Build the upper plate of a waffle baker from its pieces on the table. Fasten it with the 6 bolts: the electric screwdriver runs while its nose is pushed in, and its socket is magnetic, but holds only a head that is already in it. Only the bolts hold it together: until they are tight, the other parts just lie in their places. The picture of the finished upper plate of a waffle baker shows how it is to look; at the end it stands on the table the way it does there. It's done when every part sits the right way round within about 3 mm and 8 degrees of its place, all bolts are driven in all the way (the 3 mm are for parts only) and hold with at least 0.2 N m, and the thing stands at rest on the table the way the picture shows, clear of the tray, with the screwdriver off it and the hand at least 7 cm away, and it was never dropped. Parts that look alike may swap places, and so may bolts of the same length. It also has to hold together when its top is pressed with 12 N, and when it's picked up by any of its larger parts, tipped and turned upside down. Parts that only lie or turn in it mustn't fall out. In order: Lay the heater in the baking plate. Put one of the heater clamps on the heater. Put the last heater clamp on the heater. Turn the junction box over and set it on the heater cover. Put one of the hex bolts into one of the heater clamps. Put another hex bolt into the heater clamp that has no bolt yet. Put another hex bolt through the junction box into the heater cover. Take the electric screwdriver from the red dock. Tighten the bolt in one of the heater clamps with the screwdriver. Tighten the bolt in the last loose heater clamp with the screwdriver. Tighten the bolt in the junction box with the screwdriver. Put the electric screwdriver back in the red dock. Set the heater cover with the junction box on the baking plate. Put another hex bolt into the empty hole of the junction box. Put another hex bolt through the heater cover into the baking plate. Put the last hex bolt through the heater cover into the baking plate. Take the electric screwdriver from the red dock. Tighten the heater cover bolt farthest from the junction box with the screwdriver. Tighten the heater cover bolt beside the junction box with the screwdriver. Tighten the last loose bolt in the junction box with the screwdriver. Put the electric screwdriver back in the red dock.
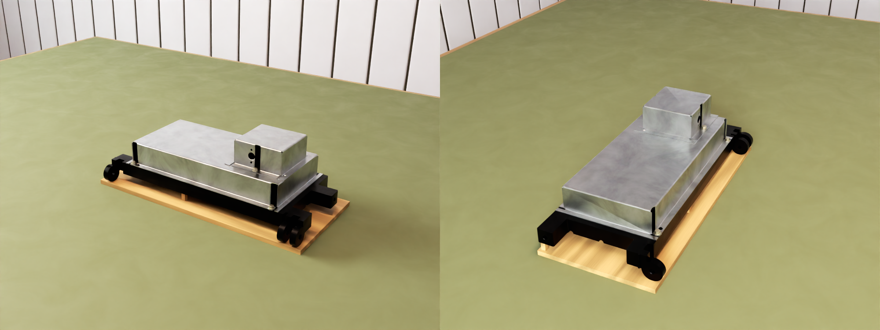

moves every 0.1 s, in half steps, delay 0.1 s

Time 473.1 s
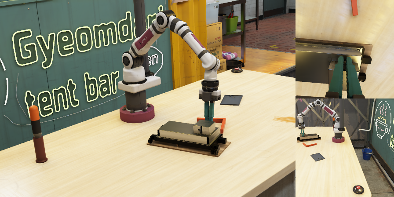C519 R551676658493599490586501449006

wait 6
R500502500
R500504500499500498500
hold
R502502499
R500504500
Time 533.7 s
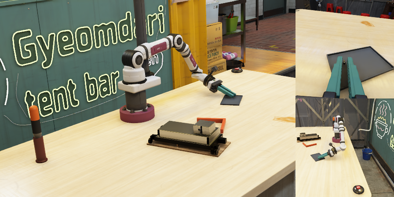C519 R602691790569536437432501426011

R500502500
hold
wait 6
R500500500500500500497
hold
hold
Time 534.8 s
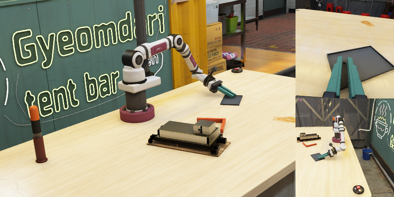C519 R602691790569536437432501426007

R500500500500500500497
hold
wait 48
R500492500
R499474498504502502500
R501450494511504501500
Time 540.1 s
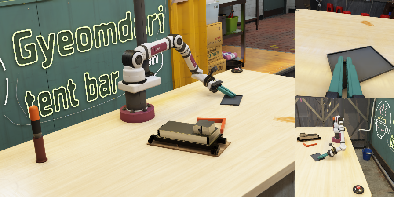C519 R602690790569536437432501426006

R505426488518504500500
R508416472523506499500
R514420447526508500500
R517436426526510500500
R520454414524510501500
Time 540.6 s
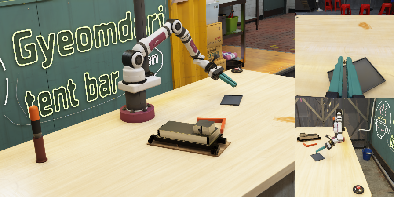C519 R604671783566548442429515431006

R520470408524510501500
R522478404525510502500
R523482406525512502500
R525482404524512501500
R524480403524512501500
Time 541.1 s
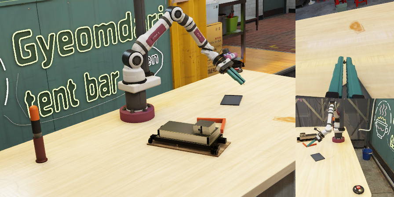C519 R610664759561561449423528443006

R522478401525512502500
R522478401524512504500
R521482400523512502500
R517484398523514502500
R511484397521514503500
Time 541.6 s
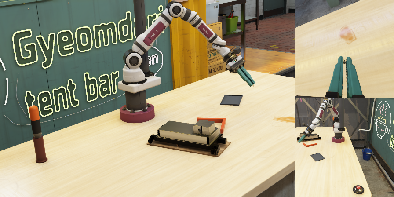C519 R615660732554573458417538459006

R506484397522514505500
R496486397522514505500
R487488399522516505500
R480490400521516506500
R472492404521516506500
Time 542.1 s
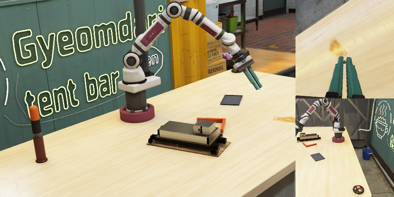C519 R615656706546583468411541479006

R464496406521516506500
R456500406519516508500
R451504406519516508500
R445504411518516509500
R436506416518518509500
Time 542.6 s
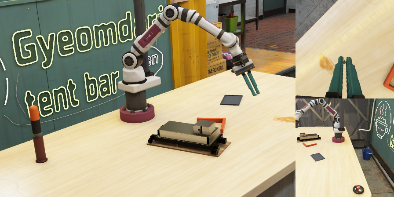C519 R604656681537591479407538499006

R428506419519518510500
R424508423519518510500
R422512427517518512500
R423514431516518513500
R421512433516518513500
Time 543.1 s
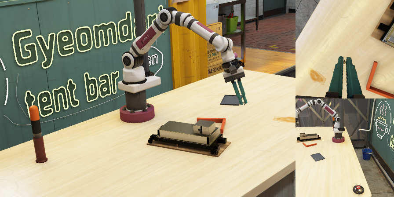C519 R584658661527596490406528520006

R421510436516518513500
R420510434516518513500
R420512434514518514500
R418514432514520514500
R418516432514520514500
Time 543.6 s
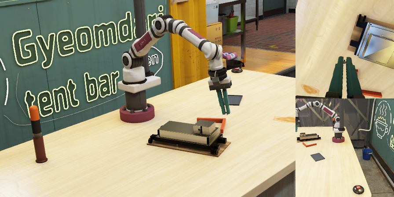C519 R563660644516599502409514538006

R424522439511516514500
R436534447510514512500
R451546460506512511500
R468552474502506506500
R484552487
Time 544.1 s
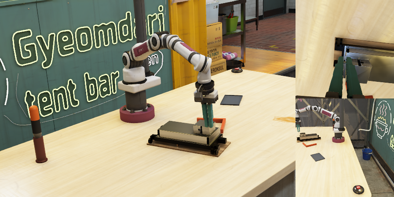C519 R547668631507599510414501551006

R493546495
R500538500
R501532502
R501524502
R501518502
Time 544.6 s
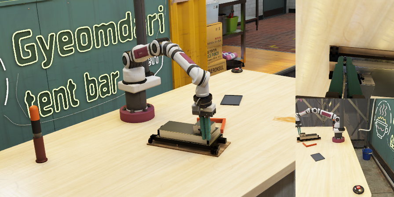C519 R545679630506599510414500551006

R500512503
R500508500
R500506500
hold
R500502500
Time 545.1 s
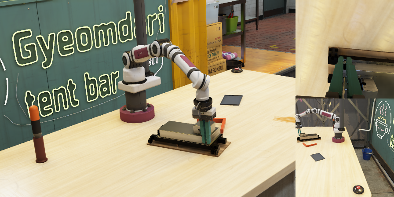C519 R545682630506599510414501551006

R500502500
hold
hold
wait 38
R500502500
R500504500
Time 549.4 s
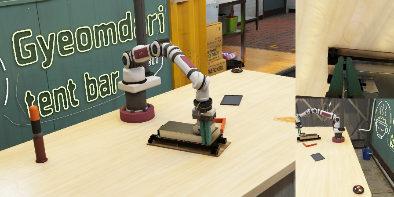C519 R545682630507599510414501551006

R498506501
R498506501
hold
hold
hold
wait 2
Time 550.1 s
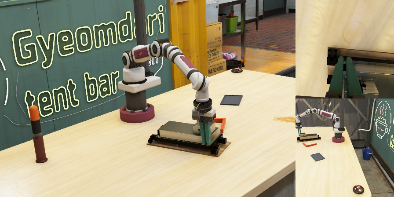C519 R545683630507599510414501551006

hold
hold
R501502502501500502500
R501500502503500500500
R503498503
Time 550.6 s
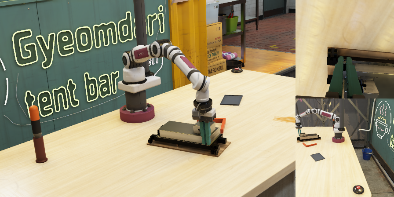C519 R545683631506599511414500551006

R503498503500500500500
R503498503498500501500
R501500502497500500500
R500502500
R500504500503500500500
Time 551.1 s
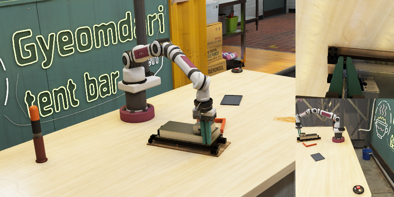C519 R546683631507599510414501551006

R500502500504500502500
R498502501501500504500
R499502498498500504500
R500502500497500500500
hold
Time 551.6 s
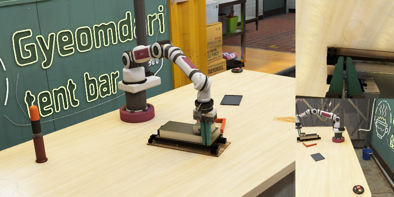C519 R546683631505599510414499550006

hold
hold
R500502500502500499500
hold
R500500500
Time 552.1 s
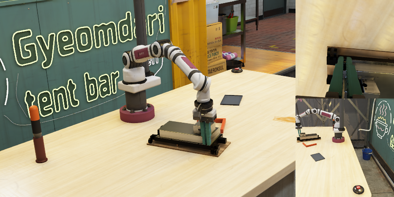C519 R546684631506599511414500551006

hold
hold
hold
hold
R499502498500500497500
hold
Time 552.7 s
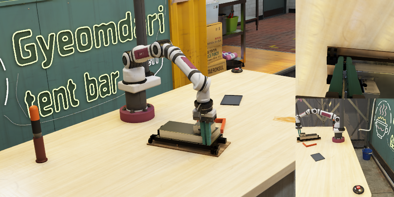C519 R546683631506599511414500551006

R500504500
R500504500
R500504500
R500504500
hold
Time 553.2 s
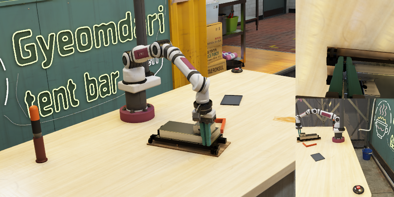C519 R546684631507599511414501551006

hold
hold
hold
hold
hold
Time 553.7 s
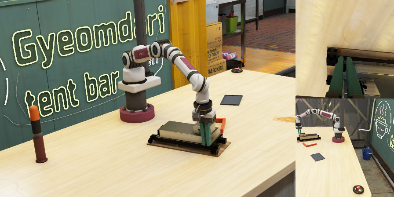C519 R546684631507599511414501551006

R500504500500500500507
hold
hold
hold
hold
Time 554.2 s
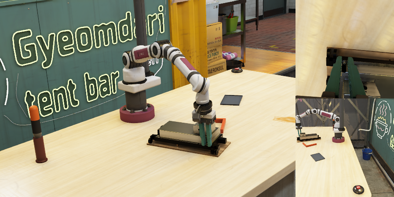C519 R546685631507599511414501551013

hold
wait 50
R499496498
R499480496
R494460492500504500500
R481446495500522503500
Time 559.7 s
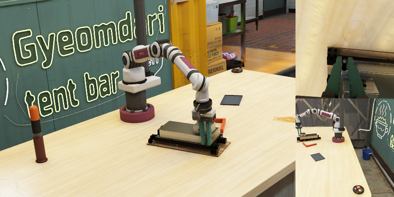C519 R545680630507599511414501551013

R463442502499542508500
R436456511499556511500
R412474513499562511500
R396486516499566511500
R389490516499570511540
